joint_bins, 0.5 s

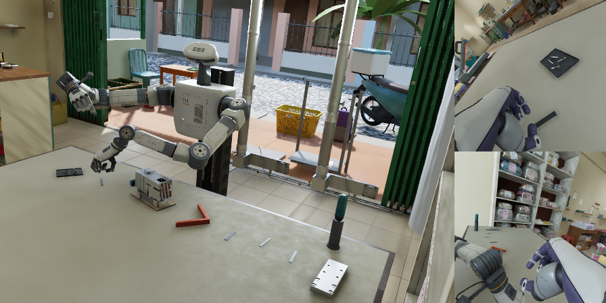R joints 75 54 -50 82 128 -70 -19, 578 -211 310, -14 61 -78, 61 68 41, 9, tips 15 29 124, 15 64 125, 6 44 74, -10 41 66, -21 39 59. L joints 61 -1 -63 77 38 -71 26, 586 -156 46, 1 -1 -100, -76 65 -2, 9, tips 18 -30 106, 18 -64 107, 6 -44 74, -9 -40 66, -21 -39 60. Torso joints 580. Base. Camera 1747 1083 778, -83 -45 -34, -50 86 9

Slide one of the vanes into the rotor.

128 130 124 129 131 131 125 26 128 128 128 128 128 128 128 128 128 128 128 128 128 128 128 126 125 124 120 126 135 128 24 128 128 128 128 128 128 128 128 128 128 128 128 128 128 128 132 128 128 128
